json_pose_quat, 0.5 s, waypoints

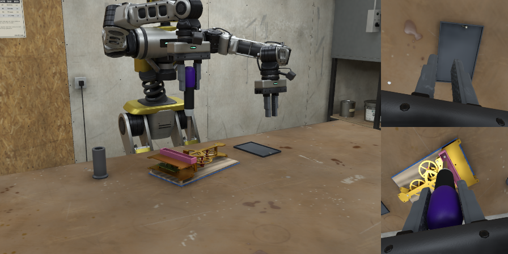R 596 -195 281, 2 0 -100, 0 -100 0, 35. L 489 199 136, 13 -2 -99, 4 -100 2, 20. Base. Camera 1557 -724 450, -85 47 -25, 49 87 -1
{"right": {"position": [0.596, -0.195, 0.281], "rotation": [0.000, 1.000, 0.000, 0.008], "gripper": 0.035}, "left": {"position": [0.489, 0.199, 0.136], "rotation": [0.009, 0.998, 0.019, 0.064], "gripper": 0.020}, "base": [0.000, 0.000, 0.000]}

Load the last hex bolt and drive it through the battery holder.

{"right": {"gripper": 0.000}, "left": {"position": [0.530, 0.161, 0.046], "rotation": [-0.001, 0.997, 0.083, 0.001]}}
